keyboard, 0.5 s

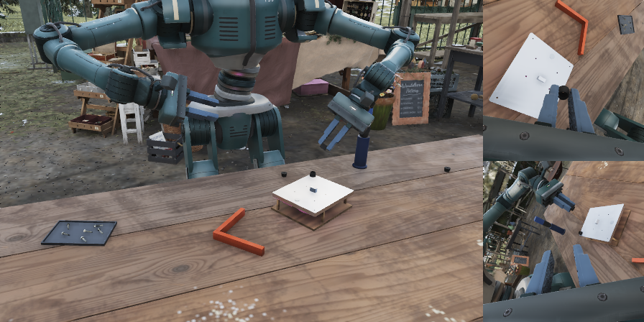R -67 271 903, 89 34 32, 2 66 -75, 29. L 221 375 958, -61 76 -22, -75 -46 48, 16. Base. Camera 557, 0 41 91, 100 0 0

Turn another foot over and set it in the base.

L> d32 f41 s6 i7 l18 x6
